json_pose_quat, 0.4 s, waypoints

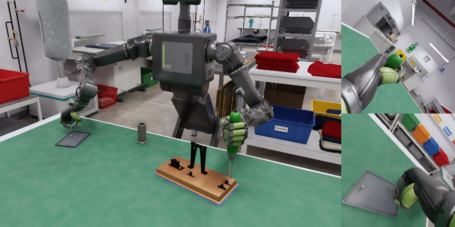R 449 -372 35, 0 2 -100, 20 -98 -2, 3, tips 18 34 106, 18 60 108, 6 44 74, -10 40 66, -21 39 60. L 570 366 242, 85 -52 6, -51 -85 -12, 0, tips 35 -63 103, 20 -36 70, 5 -35 70, -9 -31 65, -21 -30 63. Base. Camera 1270 567 562, -83 -42 -36, -46 89 1
{"right": {"position": [0.449, -0.372, 0.035], "rotation": [0.008, -0.995, -0.099, 0.001], "gripper": 0.003, "thumb": [0.018, 0.034, 0.106], "index": [0.018, 0.060, 0.108], "middle": [0.006, 0.044, 0.074], "ring": [-0.010, 0.040, 0.066], "little": [-0.021, 0.039, 0.060]}, "left": {"position": [0.570, 0.366, 0.242], "rotation": [0.154, 0.646, -0.227, 0.713], "gripper": 0.000, "thumb": [0.035, -0.063, 0.103], "index": [0.020, -0.036, 0.070], "middle": [0.005, -0.035, 0.070], "ring": [-0.009, -0.031, 0.065], "little": [-0.021, -0.030, 0.063]}, "base": [0.000, 0.000, 0.000]}

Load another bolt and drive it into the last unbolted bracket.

{"right": {"position": [0.448, -0.373, 0.024], "rotation": [0.003, -0.995, -0.096, 0.000]}, "left": {"position": [0.569, 0.366, 0.242], "rotation": [0.154, 0.648, -0.228, 0.711], "thumb": [0.034, -0.066, 0.101], "index": [0.020, -0.044, 0.055], "middle": [0.005, -0.046, 0.059], "ring": [-0.010, -0.044, 0.054], "little": [-0.021, -0.040, 0.048]}}
